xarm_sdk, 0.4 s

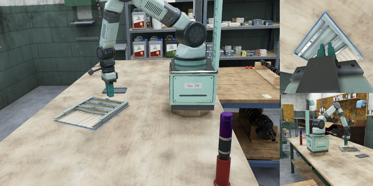R 412 -13 843, -1 -1 -100, -57 82 0, 14. Camera 81 1213 1284, 13 -93 -33, -99 -12 -5
arm.set_servo_cartesian([411.8, -13.2, 842.7, 179.9, -0.6, -145.5])
arm.set_gripper_position(124)

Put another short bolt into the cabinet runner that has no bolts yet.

arm.set_servo_cartesian([418.1, -29.1, 846.0, 180.1, -0.9, -116.2])
